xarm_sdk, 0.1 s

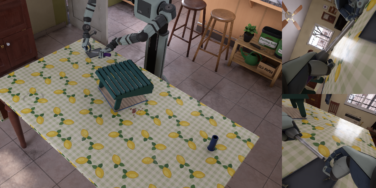R 543 -224 36, -16 47 -87, 99 11 -12, 0, tips 15 35 90, 16 45 91, 6 38 53, -8 36 47. L 557 -69 40, 55 19 -81, -83 15 -53, 0, tips 30 -53 87, 17 -30 59, 5 -29 58, -8 -27 54. Base. Camera 1823 1338 1449, -58 -44 -69, -65 75 7
right.set_servo_cartesian([542.6, -224.3, 35.6, -172.0, -28.7, 92.3])
right.set_gripper_position(0)
right.move_thumb(14.9, 34.5, 90.2)
right.move_index(16.1, 44.7, 91.3)
right.move_middle(5.7, 37.7, 52.8)
right.move_ring(-8.2, 36.3, 46.6)
left.set_servo_cartesian([557.3, -69.0, 40.0, -146.9, 14.1, -91.4])
left.set_gripper_position(0)
left.move_thumb(29.6, -52.8, 86.6)
left.move_index(16.9, -30.1, 58.6)
left.move_middle(4.6, -29.3, 58.1)
left.move_ring(-7.7, -26.6, 53.8)
base.move(0.0, 0.0, 0.0)

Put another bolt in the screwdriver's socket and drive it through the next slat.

right.set_servo_cartesian([543.1, -222.3, 36.5, -173.1, -28.5, 93.3])
right.move_thumb(17.8, 49.4, 80.9)
right.move_index(19.0, 29.9, 80.1)
right.move_middle(5.7, 38.4, 53.3)
right.move_ring(-8.2, 36.3, 46.5)
left.set_servo_cartesian([557.0, -69.0, 40.8, -147.0, 14.1, -91.4])
left.move_thumb(28.5, -53.9, 86.0)
left.move_index(18.4, -38.1, 47.6)
left.move_middle(4.3, -38.3, 50.1)
left.move_ring(-8.2, -35.4, 42.9)
base.move(0.1, 0.1, 0.0)
